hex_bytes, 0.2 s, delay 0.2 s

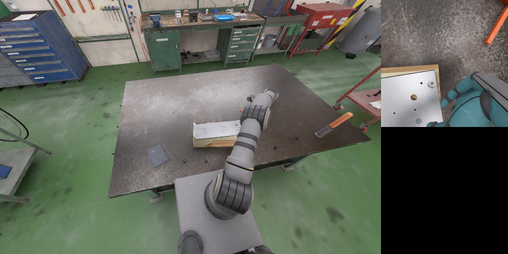R 328 630 471, -66 50 -56, 39 86 32, 15, tips 13 20 105, 13 59 106, 5 36 63. Base. Camera 1551, 0 81 59, 100 0 0

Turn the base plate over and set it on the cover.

800800800800800800DA4800800800800800800800800800800800800
